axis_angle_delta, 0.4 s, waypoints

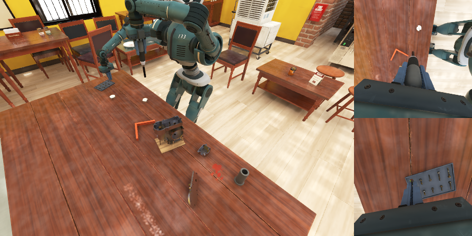R 421 -506 55, -1 6 -100, 98 20 1, 3. L 378 18 428, 0 1 -100, -98 18 0, 30. Base. Camera 806 777 766, -48 -53 -70, -74 67 1

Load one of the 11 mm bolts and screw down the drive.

right position: -1.3 13.1 5.4; rotation: 0.99 0.04 -0.16 19.2; gripper: 0.0
left position: 0.0 0.0 0.1; gripper: 0.0
